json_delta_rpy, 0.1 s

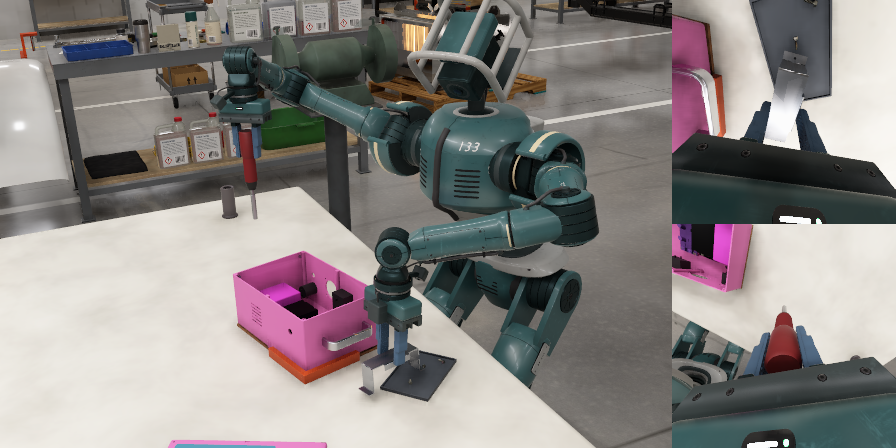R 420 -341 328, 1 2 -100, 50 -87 -1, 34. L 504 210 72, 6 -1 -100, 8 100 0, 37. Base. Camera 1348 1114 833, -58 -72 -38, -76 64 -5

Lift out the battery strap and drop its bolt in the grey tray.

{"right": {"grip": 0.00}, "left": {"position": {"x": -0.1, "y": 0.5, "z": 8.2}, "grip": 0.00}}
